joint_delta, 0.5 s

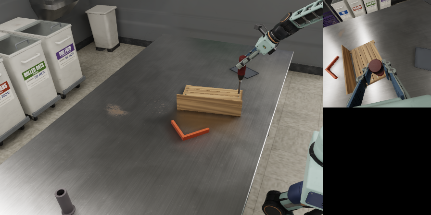R joints 87 37 33 95 26 36 -81, 451 -460 202, 64 1 -77, 1 -100 -1, 36. Torso joints 307. Base. Camera 194 787 859, 41 -69 -59, -88 -46 -6

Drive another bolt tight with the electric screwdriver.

R499504499500499497500464
